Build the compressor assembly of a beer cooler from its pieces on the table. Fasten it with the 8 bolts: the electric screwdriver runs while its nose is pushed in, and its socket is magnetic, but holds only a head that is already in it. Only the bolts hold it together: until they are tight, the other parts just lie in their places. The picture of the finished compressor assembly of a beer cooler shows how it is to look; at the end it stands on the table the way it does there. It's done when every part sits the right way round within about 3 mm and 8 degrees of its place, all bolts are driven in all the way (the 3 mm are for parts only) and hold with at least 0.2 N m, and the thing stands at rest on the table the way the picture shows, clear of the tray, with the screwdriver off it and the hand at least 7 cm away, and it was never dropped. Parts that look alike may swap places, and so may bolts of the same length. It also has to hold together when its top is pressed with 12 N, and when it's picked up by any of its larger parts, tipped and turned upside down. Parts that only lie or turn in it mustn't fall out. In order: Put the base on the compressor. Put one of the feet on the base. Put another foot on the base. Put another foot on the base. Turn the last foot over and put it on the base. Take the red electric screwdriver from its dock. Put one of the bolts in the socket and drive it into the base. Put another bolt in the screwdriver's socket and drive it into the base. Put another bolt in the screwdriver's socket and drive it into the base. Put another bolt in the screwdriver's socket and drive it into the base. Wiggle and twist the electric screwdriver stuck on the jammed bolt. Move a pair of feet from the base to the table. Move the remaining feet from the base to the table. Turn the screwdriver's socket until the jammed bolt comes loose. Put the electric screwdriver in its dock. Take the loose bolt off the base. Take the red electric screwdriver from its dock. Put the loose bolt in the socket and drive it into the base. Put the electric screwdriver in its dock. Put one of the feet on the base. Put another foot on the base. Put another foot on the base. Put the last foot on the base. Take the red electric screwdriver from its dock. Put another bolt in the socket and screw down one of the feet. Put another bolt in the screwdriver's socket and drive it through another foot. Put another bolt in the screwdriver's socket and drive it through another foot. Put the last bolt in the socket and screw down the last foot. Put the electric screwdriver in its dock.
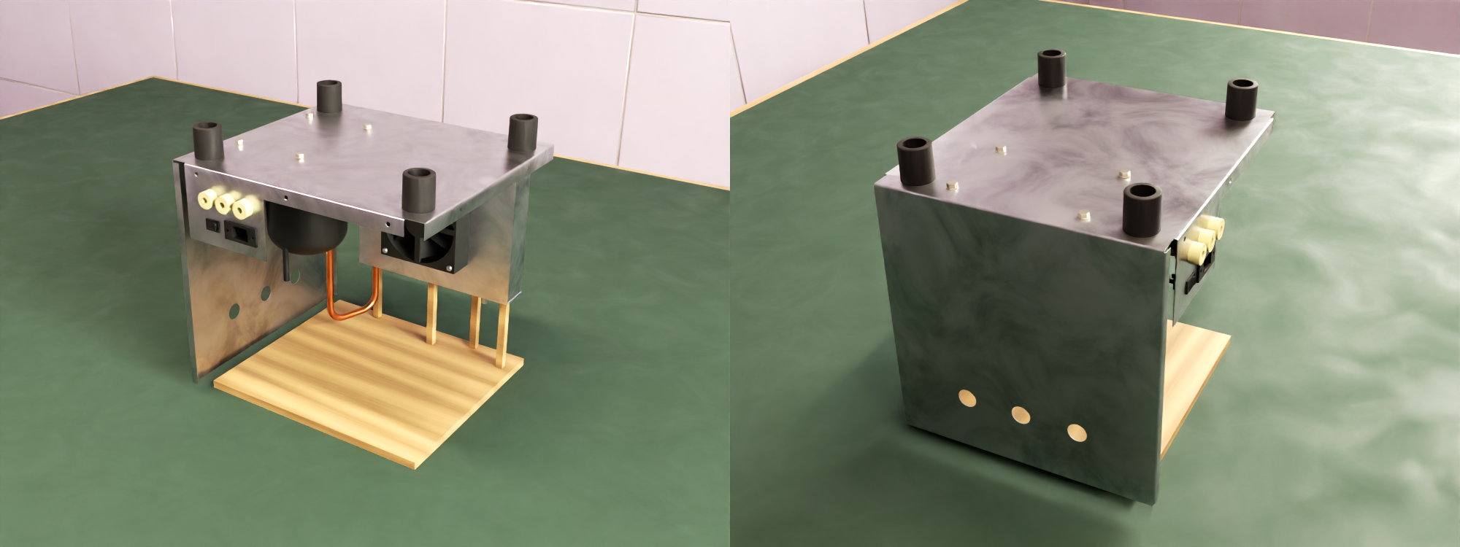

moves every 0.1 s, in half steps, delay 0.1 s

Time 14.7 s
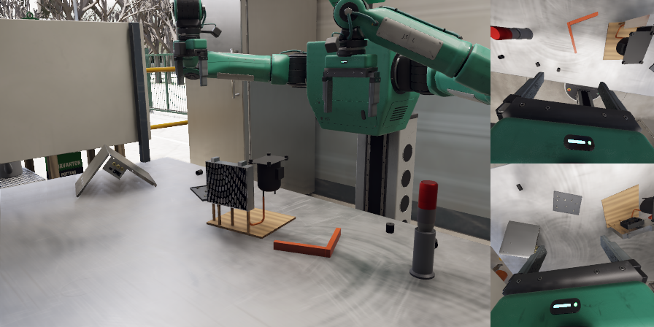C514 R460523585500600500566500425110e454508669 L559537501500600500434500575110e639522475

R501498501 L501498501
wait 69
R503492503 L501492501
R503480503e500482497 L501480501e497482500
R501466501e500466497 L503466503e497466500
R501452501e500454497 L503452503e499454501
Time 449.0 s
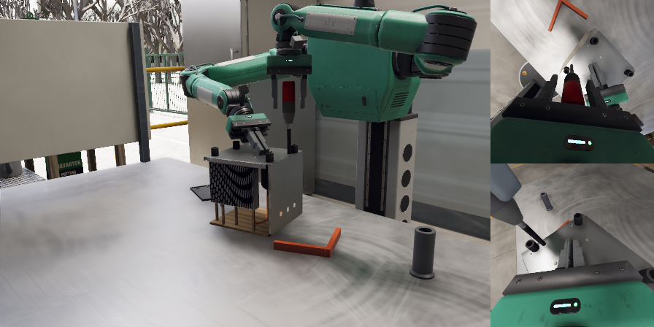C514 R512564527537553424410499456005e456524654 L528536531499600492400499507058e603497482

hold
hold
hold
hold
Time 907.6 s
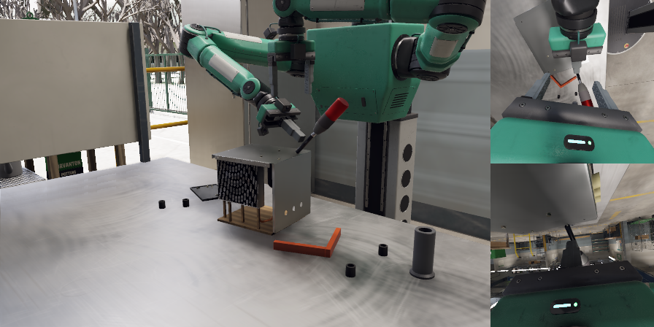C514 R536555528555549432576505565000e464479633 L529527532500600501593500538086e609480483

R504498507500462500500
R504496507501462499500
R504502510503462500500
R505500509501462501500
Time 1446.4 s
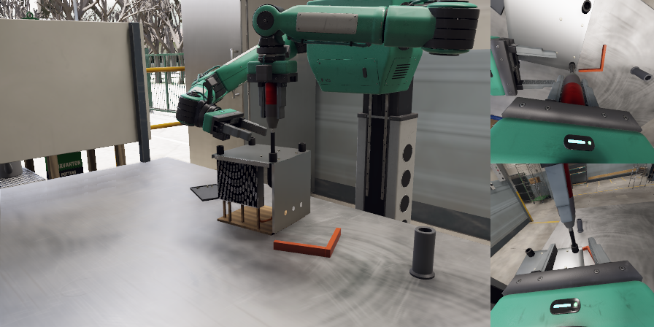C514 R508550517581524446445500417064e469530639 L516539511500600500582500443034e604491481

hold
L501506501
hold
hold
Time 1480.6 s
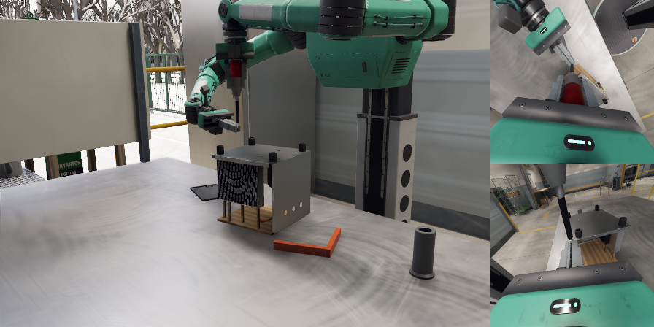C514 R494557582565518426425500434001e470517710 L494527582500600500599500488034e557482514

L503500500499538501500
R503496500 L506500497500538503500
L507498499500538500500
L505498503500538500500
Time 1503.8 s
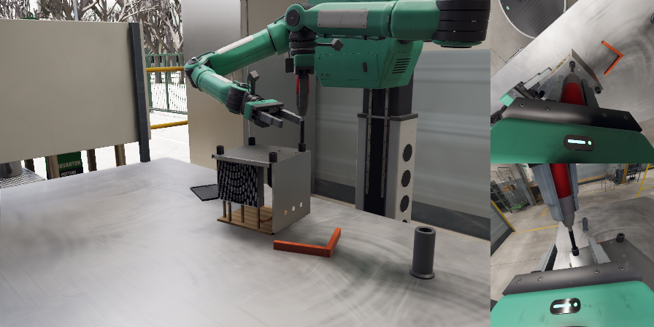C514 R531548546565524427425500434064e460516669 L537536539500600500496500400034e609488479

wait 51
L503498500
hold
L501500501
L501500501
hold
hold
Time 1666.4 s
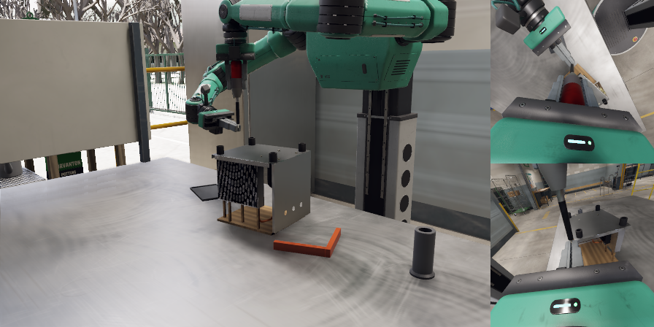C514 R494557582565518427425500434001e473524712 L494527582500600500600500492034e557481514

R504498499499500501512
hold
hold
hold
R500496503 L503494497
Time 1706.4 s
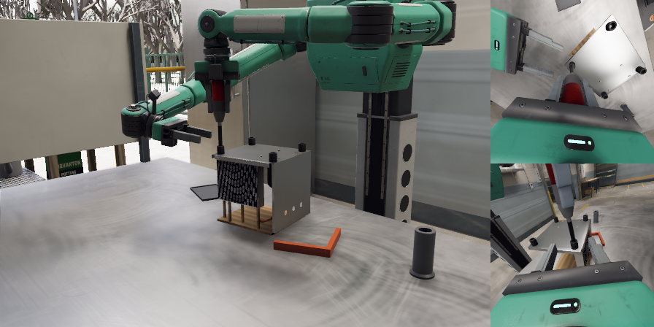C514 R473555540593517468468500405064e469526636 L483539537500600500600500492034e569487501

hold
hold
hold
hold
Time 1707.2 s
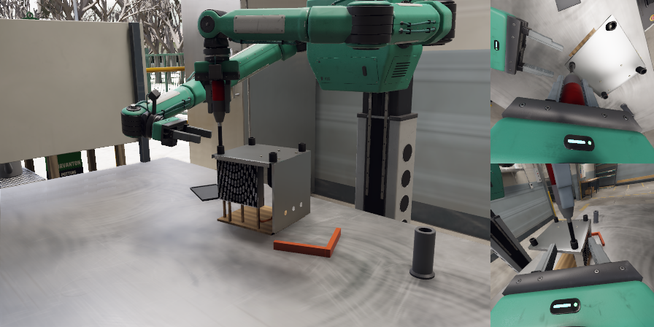C514 R473555540593517468468500405064e469526637 L483539537500600500600500492034e569488501

L503506500
L503508500
hold
hold
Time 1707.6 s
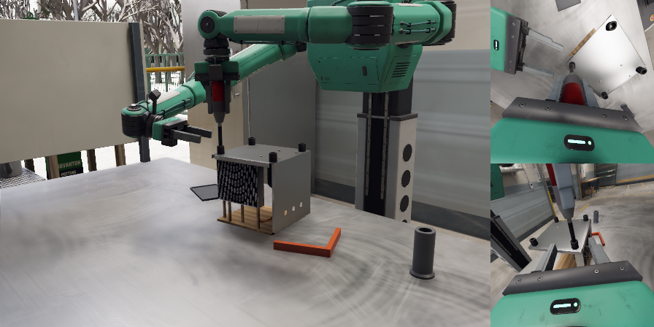C514 R473555540593517468468500405064e469526637 L483539537500600500600500492034e569488501

L503506500
hold
L503508500
hold
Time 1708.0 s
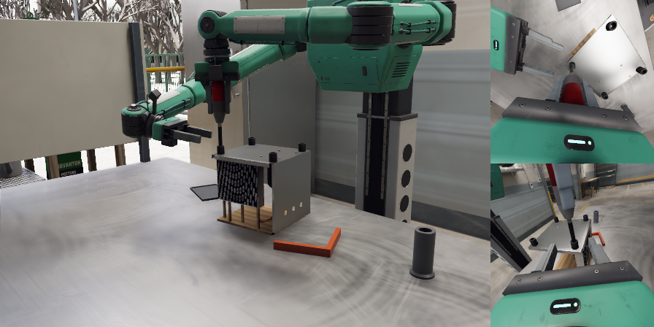C514 R473555540593517468468500405064e469526637 L483539537500600500600500492034e569488501

hold
hold
hold
hold
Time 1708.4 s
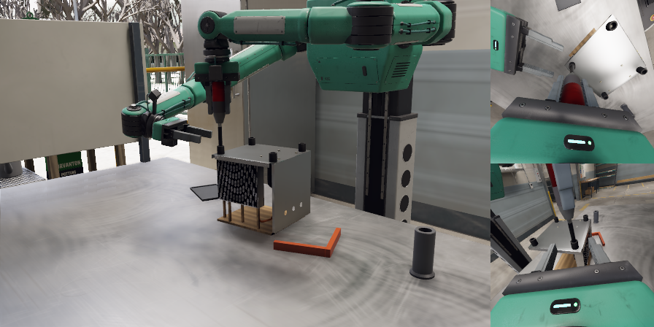C514 R473555540593517468468500405064e469526637 L483539537500600500600500492034e569488501

hold
hold
hold
L503508500
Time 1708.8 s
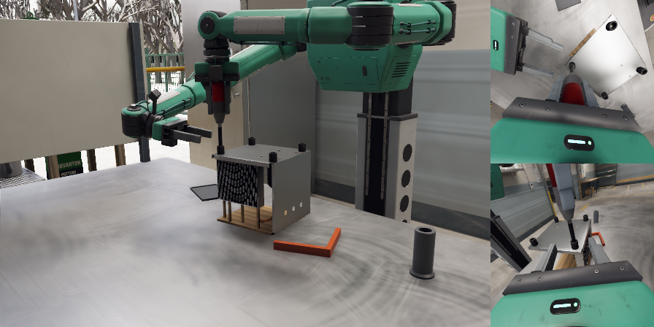C514 R473555540593517468468500405064e469526637 L483539537500600500600500492034e569488501

hold
hold
hold
L503506500500500500500
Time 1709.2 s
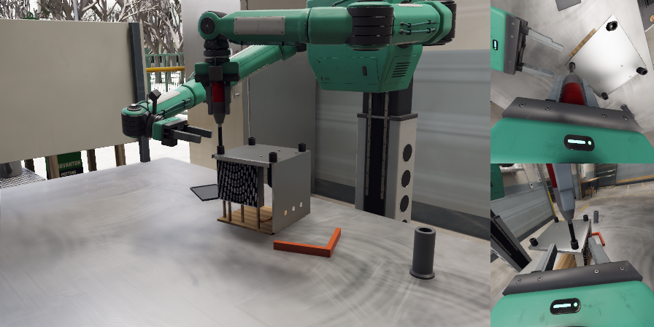C514 R473555540593517468468500405064e469526637 L483540537500600500600500492034e569488501

hold
hold
hold
hold
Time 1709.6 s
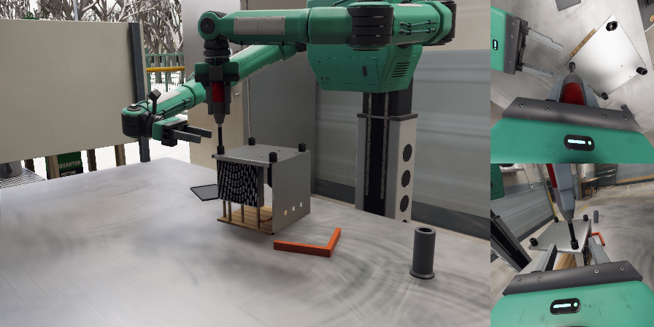C514 R473555540593517468468500405064e469526637 L483540537500600500600500492034e569488501

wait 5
L503504500
L503502503
L503496503
L503492503
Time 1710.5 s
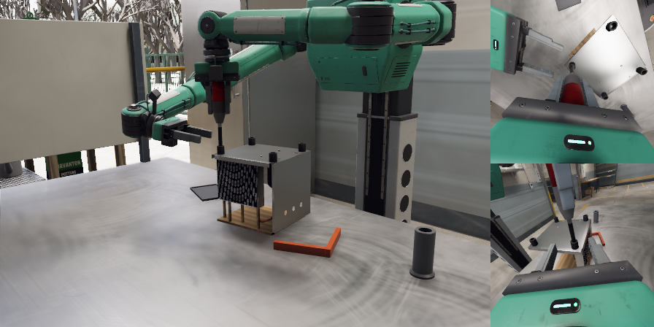C514 R473555540593517468468500405064e469526637 L483539537500600500600500492034e569488501

L503490503
L503490503
L504488502
R504496502
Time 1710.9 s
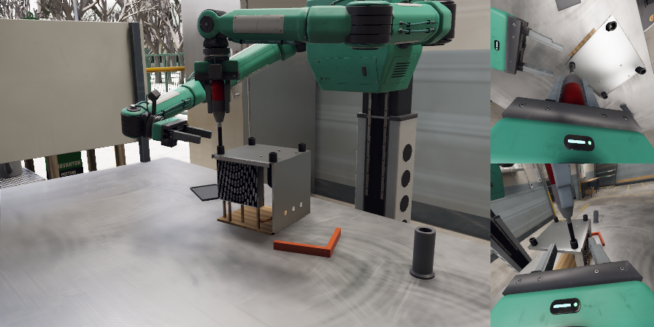C514 R473555540593517468468500405064e469526637 L483538537500600500600500492034e569487501

hold
hold
hold
hold
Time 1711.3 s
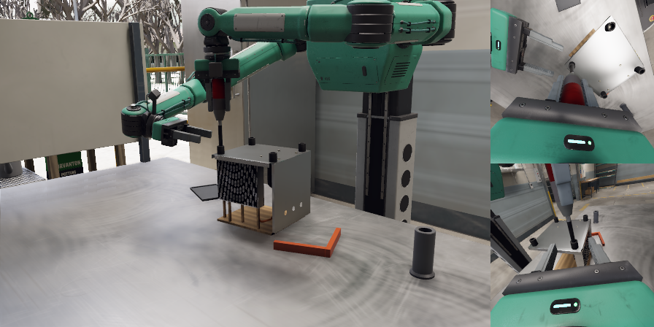C514 R473555540593517468468500405064e469526637 L483538537500600500600500492034e569487501

hold
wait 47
R501496501 L503494500
R497494503 L503486500
R490490507 L503478500
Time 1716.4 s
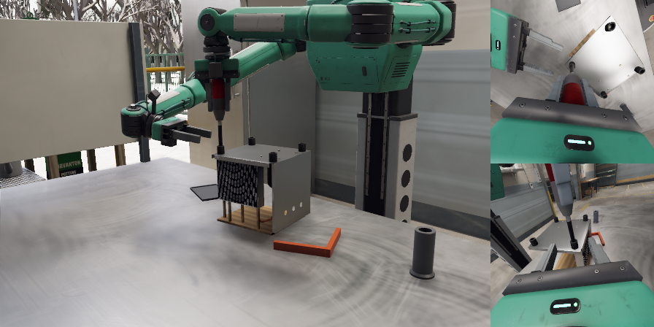C514 R472555540593517468468500405064e469526637 L483537537500600500600500492034e569486501

R477486510 L503470500
R468484515 L509466498500502500500
R468482518 L518466490500506500500
R473484524 L532472476500510500500
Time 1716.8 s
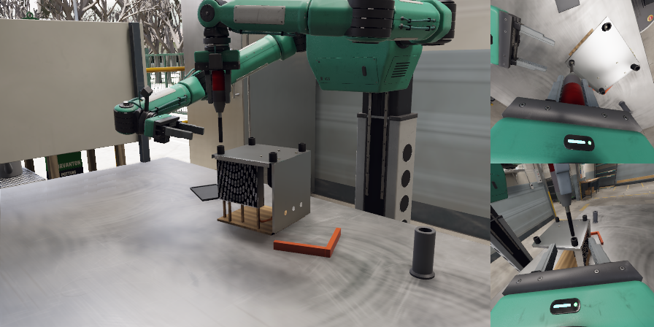C514 R466552543593517468468500405064e468523636 L484531536500600500600500490034e570483500

R485486535 L547482463500516500500
R499492552 L562490452500522500500
R509498576 L574494442500528500500
R515502591 L583496437500530500500
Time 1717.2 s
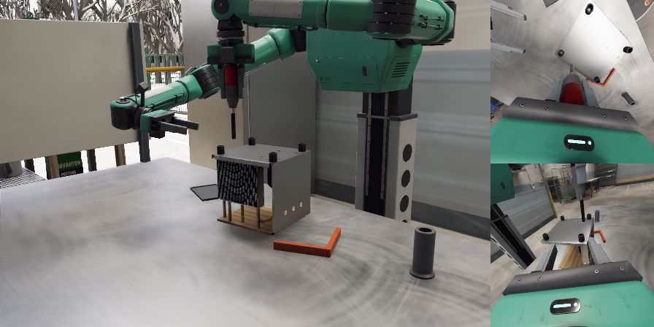C514 R464551554593517468468500405064e464525648 L496529526500600500597500474034e583483491

R517500600 L583498437500530500500
R517498603 L581502435500530500500
R517496603500498500500e496494600 L584504432501530499500
R516496593 L584506432500530497500
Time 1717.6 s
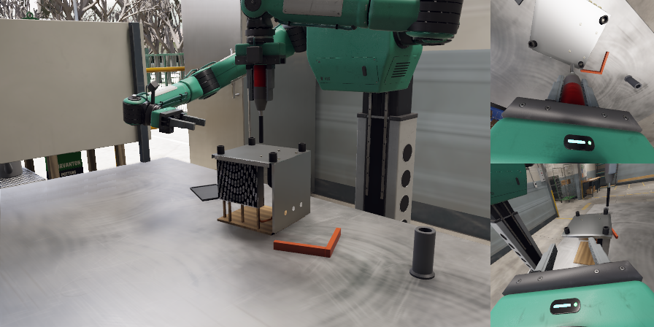C514 R467551576593517468468500405064e463526673 L514529512500600500588501453034e602484481

R514498579 L583510434499532499500
R512498562 L580516436500532500500
R509496543 L579520435500530500500
R507496523 L579520435500530500500
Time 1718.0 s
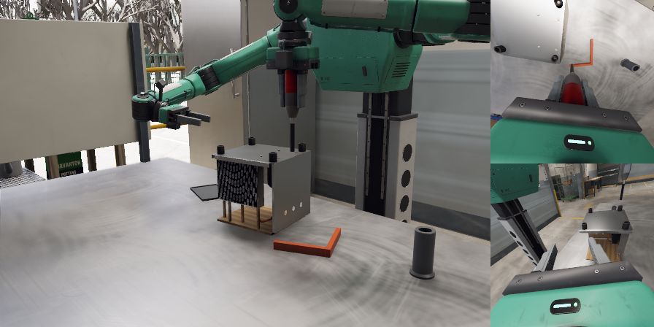C514 R469551590593517469468500405064e463524687 L531533497500600500575500434034e622487476

R504498510 L581518438500530500500
L583514437500530500500
L580512436500530500500
L580514436500530500500e579498504
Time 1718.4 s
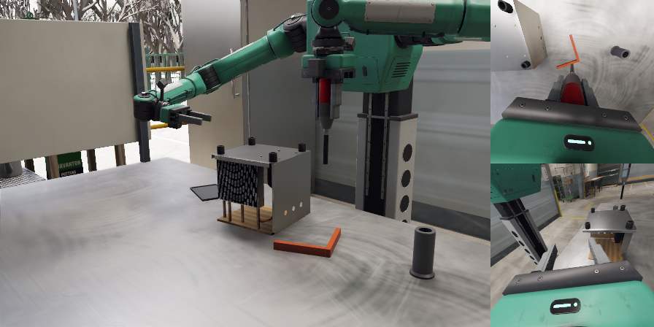C514 R470551591593517469468500405064e464524688 L548537483500600500558501418034e641488476

L580514439500530500500
L583514439499530499500
L585514440499530499500
L585514440500530500500
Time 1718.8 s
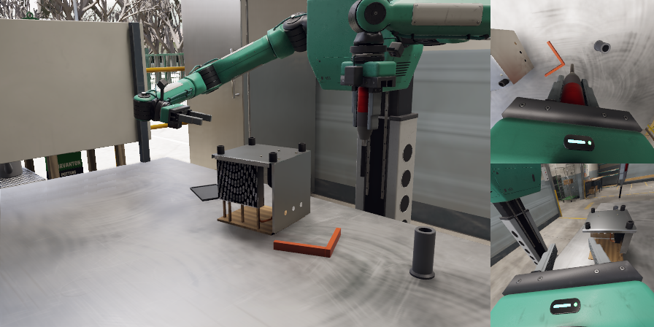C514 R470551591593517469468500405064e464524688 L568542468500600500535500406034e659488478

L583514439500530500500
L574516442500530500500
R501498501 L564520448500526500500
L552526459500520500500
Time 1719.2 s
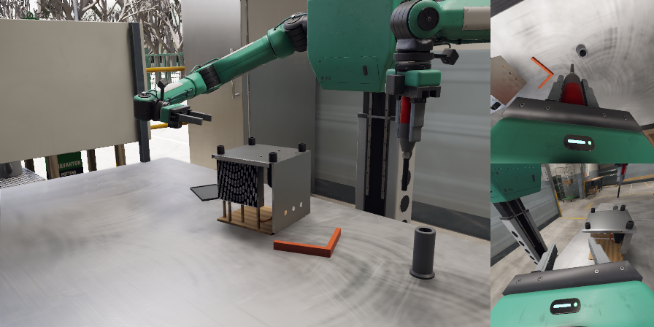C514 R470551591593517469468500405064e464524688 L582546457500600501517501402034e672488482

L536532471497514500500
L525536483499508499500
L512534495500504500500
L503528500
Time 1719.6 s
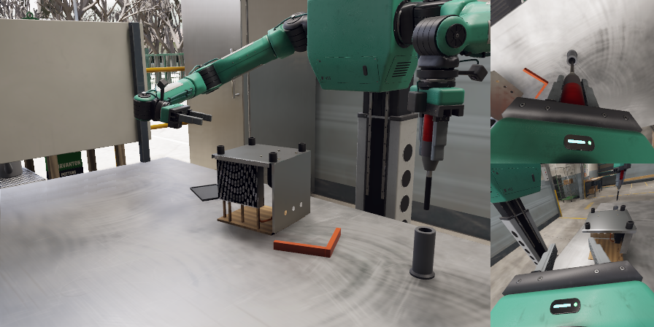C514 R470551590593517469468500405064e464524687 L587554452500600500510500401034e675490483

L500518503
L500508503
hold
hold
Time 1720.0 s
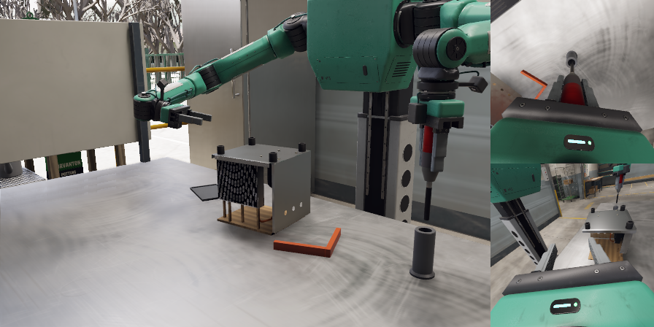C514 R470551590593517469468500405064e464524687 L587557452500600500510500401034e675490483

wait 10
L501500504
L501508504
L503520503
L503532503499500499500e489502497
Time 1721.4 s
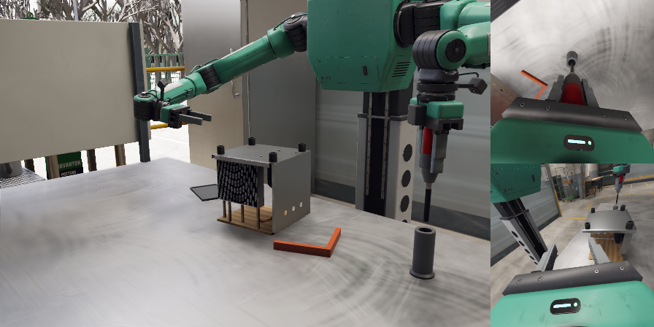C514 R470551590593517469468500405064e464524688 L587559452500600500510500401034e675491483

L500546503
L500556503
L501560501
L503558500
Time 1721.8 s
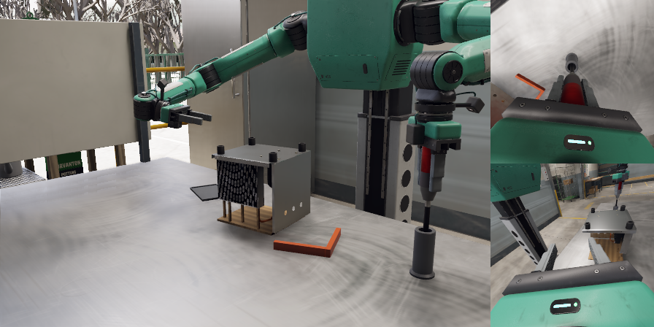C514 R470551590593517469468500405064e464523687 L587570452501600500510500401034e672493483

L503552503
L501542504
L501532504
L500522503
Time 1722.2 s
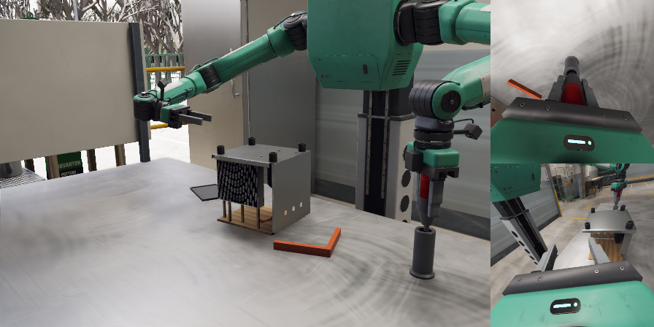C514 R470551590593517469468500405064e464523687 L588582452501600500510500401034e670497483

L500512503
L500504503
L501500501
hold
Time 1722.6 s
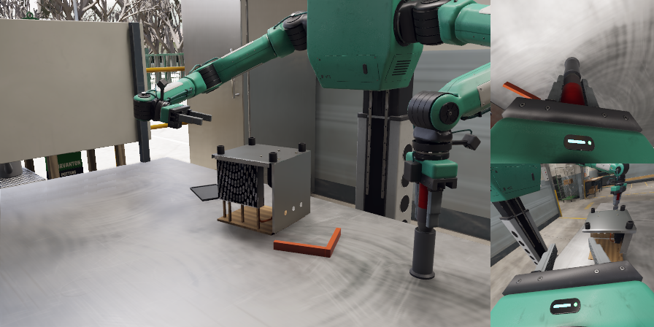C514 R470551590593517469468500405064e464523687 L587585453501600500510500401034e670498482

hold
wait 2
L501498501500500500526
hold
hold
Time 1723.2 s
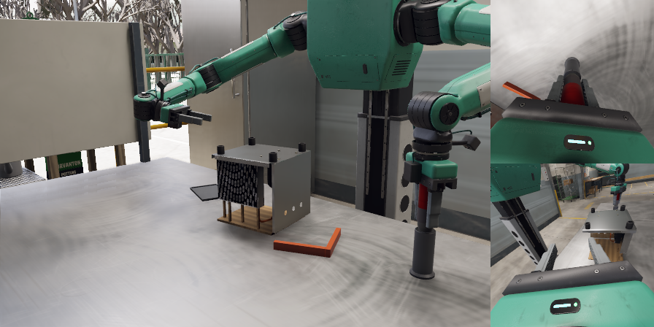C514 R470551591593517469468500405064e464523687 L587585453500600500510500401056e670498482

hold
hold
L501492501
L501482501
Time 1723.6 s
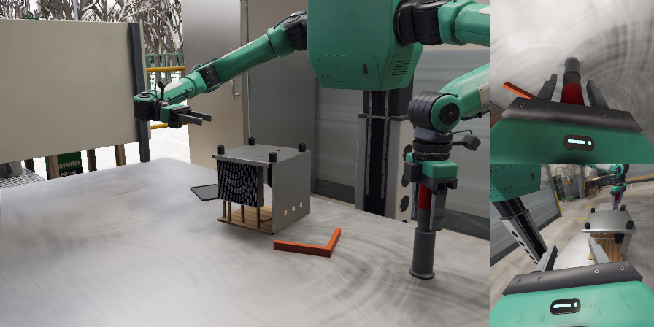C514 R470551590593517469468500405064e464523687 L587585453501600500510500401060e670498482

L501468501
L503456503
L501442504
L500432506
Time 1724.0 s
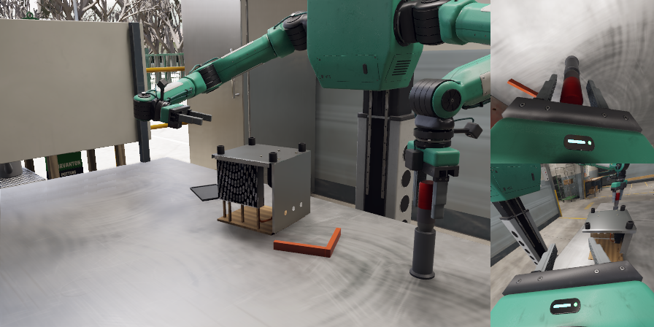C514 R470551590593517469468500405064e464523687 L588576453500600500510500401060e672495483

L498428504
L499430501
L500438500
L501450501
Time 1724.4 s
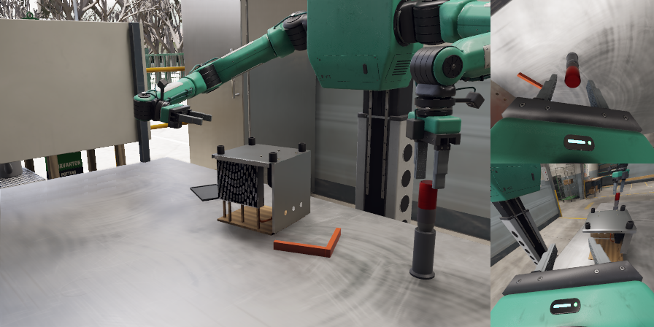C514 R470551591593517469468500405064e464523687 L587561453500600500510500400060e674491483

L501464501
L501476501
L501488501
hold
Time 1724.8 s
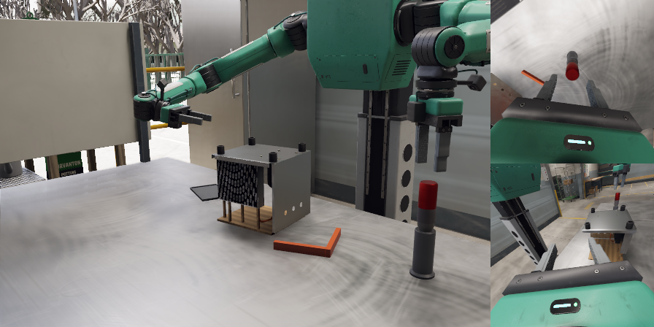C514 R470551591593517469468500405064e464523687 L587556453500600500510500401060e675490483

hold
hold
hold
hold
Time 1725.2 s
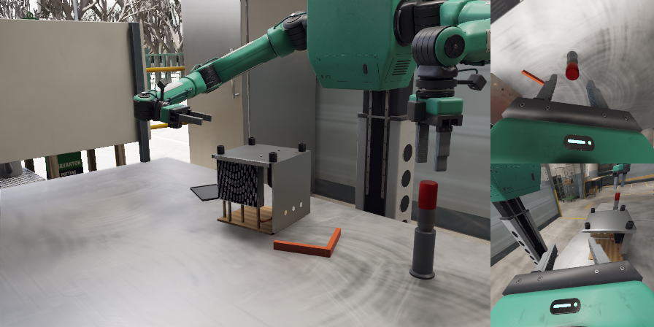C514 R470551590593517469468500405064e464523687 L587556453500600500510500401060e675490483

hold
hold
hold
hold
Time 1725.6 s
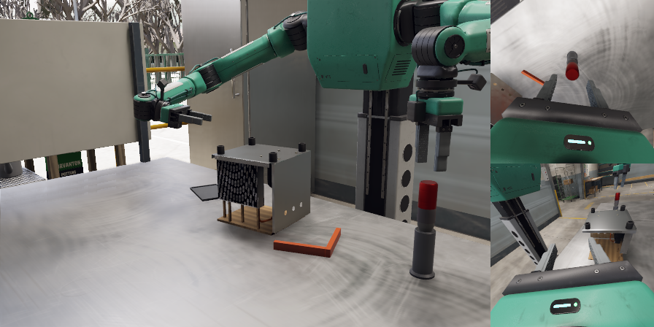C514 R470551590593517469468500405064e464523687 L587556453501600500510500400060e675490483

done
